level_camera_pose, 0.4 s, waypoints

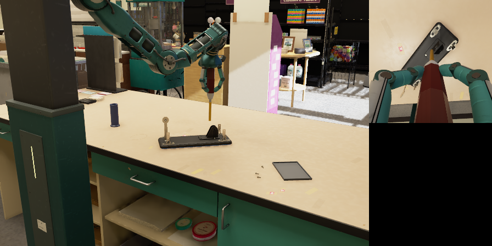R 105 311 1559, -1 100 -1, 32 -1 -95, 24, tips 0 -19 151, 21 12 151, -15 9 151. Base. Camera 543, 0 28 96, 100 1 0
R526578640499600499532499405024t500500500i500500500m500500500 B500500500

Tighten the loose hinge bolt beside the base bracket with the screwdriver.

R531589642500600500537501407008t502515492i461489477m528494484 B501500500
